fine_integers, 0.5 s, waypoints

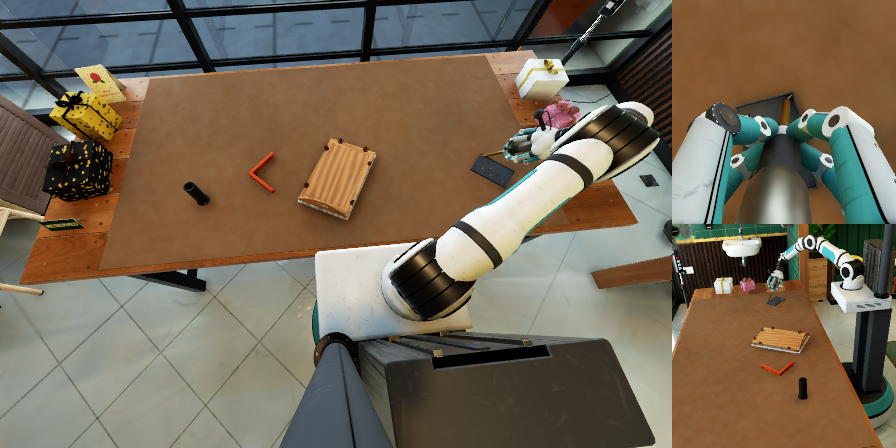R 526 -515 106, 43 33 -84, -25 -85 -46, 20, tips 0 -22 144, 17 -7 141, 10 12 140, -11 13 142, -19 -7 143. Base. Camera -1 177 837, 38 -4 -92, -10 -100 0
52588,-51465,10611,-26256,4859,-5204,2028,0,-2187,14360,1709,-665,14126,963,1216,14042,-1066,1330,14153,-1884,-690,14260,0,0,0

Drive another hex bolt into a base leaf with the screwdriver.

49045,-51027,8555,-22753,7885,-8611,531,-100,-376,13259,-689,14,12427,-128,-298,12829,231,-490,12647,717,-93,12460,25,47,0
